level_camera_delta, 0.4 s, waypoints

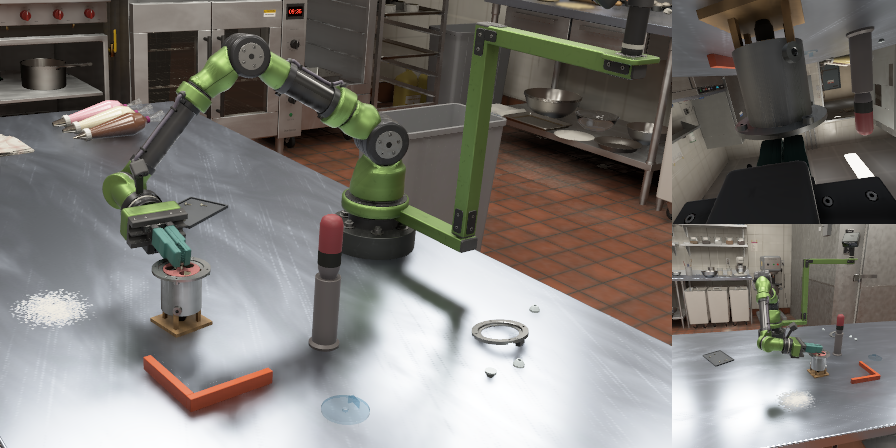R -208 541 1231, 56 18 -81, 82 0 57, 6. Camera 657, 2 36 93, 100 -6 0

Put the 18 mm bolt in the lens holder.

R501500499500500500515
